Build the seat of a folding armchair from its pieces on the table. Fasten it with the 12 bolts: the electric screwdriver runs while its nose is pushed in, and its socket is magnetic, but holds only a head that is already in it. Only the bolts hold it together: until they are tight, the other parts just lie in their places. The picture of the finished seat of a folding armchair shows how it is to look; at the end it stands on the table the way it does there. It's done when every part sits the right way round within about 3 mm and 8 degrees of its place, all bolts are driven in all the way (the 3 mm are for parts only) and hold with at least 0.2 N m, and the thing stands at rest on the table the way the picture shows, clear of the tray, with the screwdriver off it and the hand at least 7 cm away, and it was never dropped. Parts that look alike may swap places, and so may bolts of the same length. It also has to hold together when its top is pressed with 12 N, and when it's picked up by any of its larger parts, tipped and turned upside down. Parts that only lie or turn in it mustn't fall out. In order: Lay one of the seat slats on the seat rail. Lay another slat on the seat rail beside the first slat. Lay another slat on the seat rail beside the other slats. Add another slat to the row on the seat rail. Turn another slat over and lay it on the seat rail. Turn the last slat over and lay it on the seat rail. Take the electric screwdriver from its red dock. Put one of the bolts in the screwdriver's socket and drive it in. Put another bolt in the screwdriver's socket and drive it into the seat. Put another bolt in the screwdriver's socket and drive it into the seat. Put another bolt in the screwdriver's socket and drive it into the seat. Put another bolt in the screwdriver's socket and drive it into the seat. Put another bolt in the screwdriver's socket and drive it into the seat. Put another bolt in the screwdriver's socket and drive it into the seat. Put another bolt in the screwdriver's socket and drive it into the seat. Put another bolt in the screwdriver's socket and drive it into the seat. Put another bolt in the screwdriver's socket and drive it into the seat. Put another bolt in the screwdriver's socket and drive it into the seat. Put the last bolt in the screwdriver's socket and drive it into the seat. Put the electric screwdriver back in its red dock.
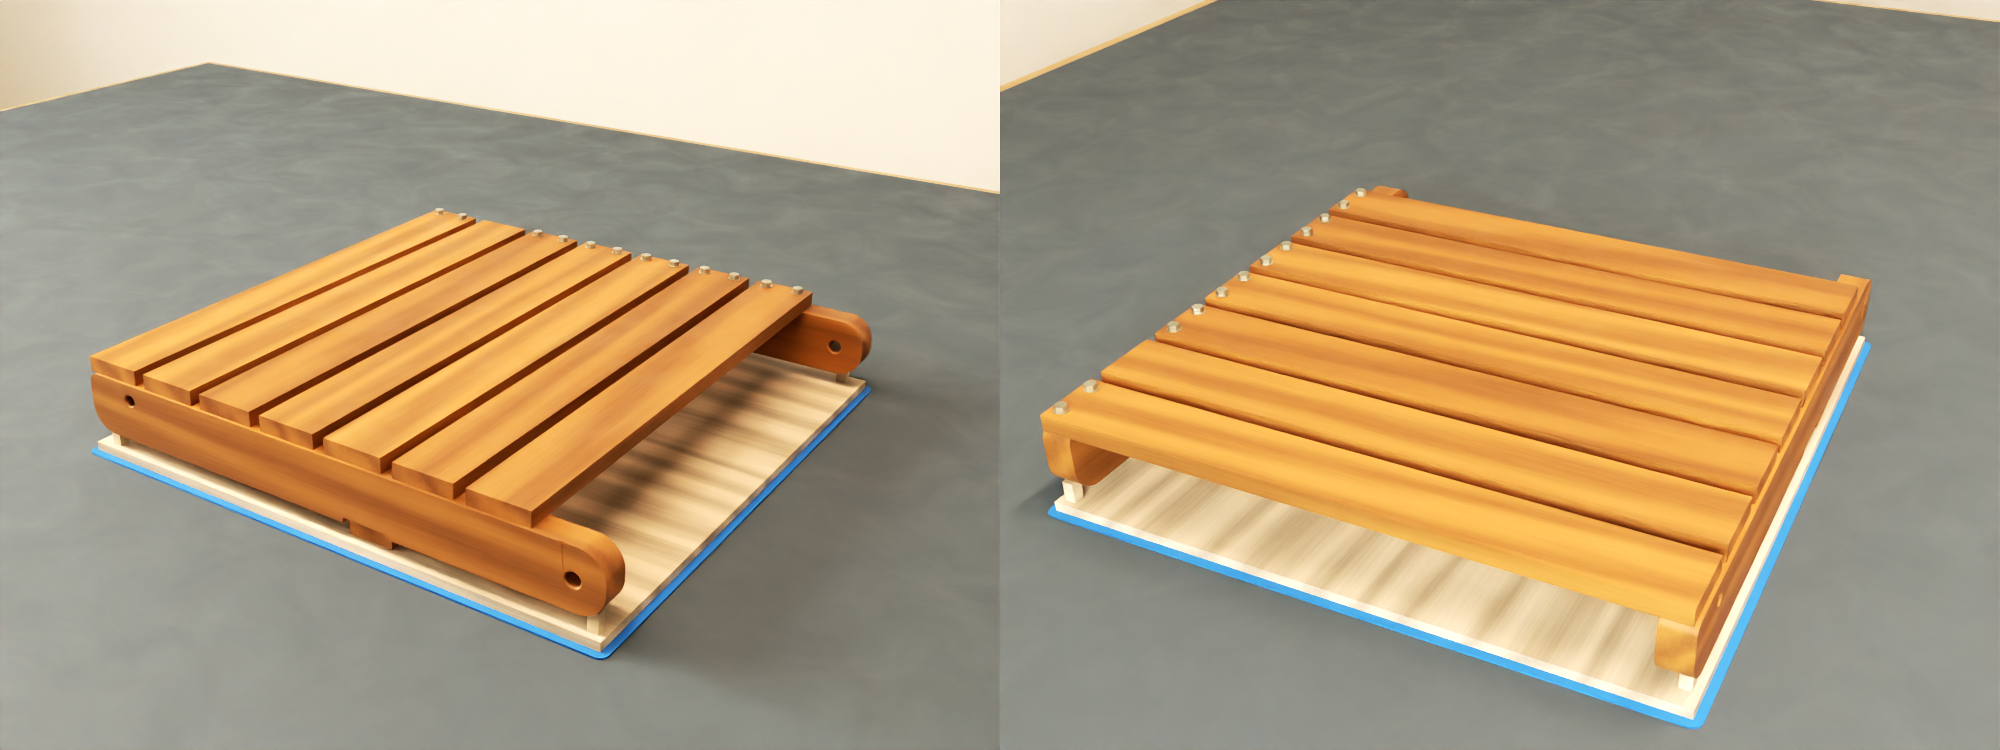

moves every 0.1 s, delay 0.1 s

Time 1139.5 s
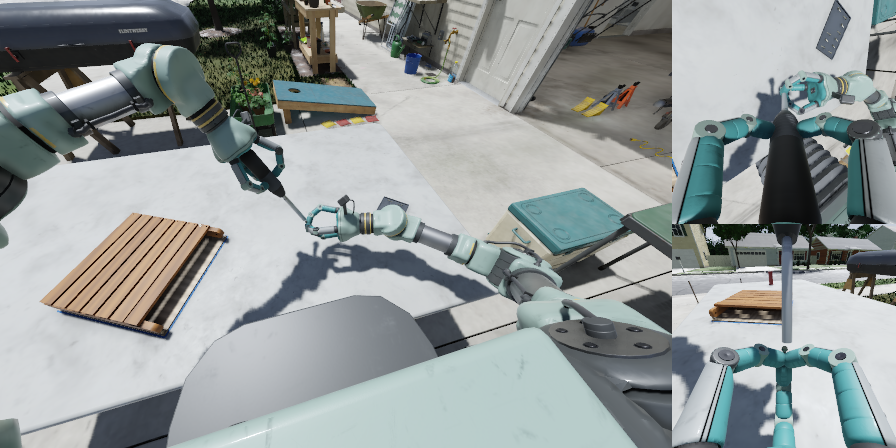C551 R480620349401513508514550585000t500493633i506505633m493504633e596607304 L461582350546589496581460544028t500523632i517490633m480489632e395536294 E485550

L513492497501500509500
L514493496501500512500
L515493496501500513500
L516493496501500513500
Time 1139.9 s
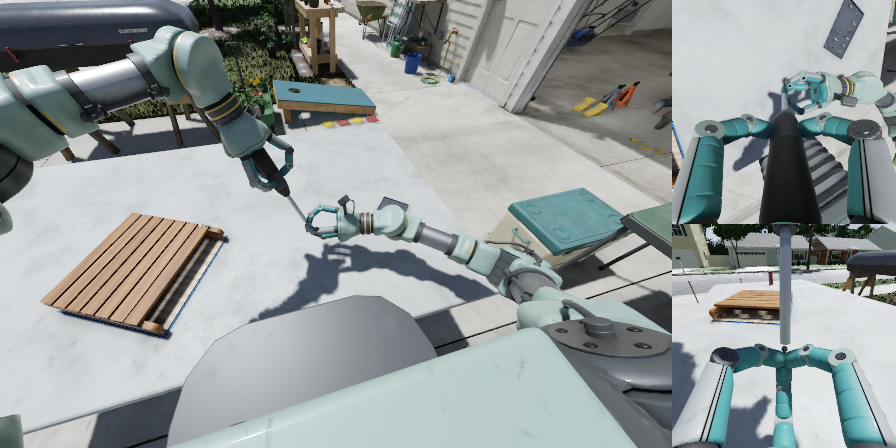C551 R480620349401513508514550585000t500493633i506505633m493504633e596607304 L466580349534594496585471544028t500523632i517490633m480489632e400531296 E485550

L517494497501500513500
L516494497502500512500
L513495498502500510500
L509496498501500507500
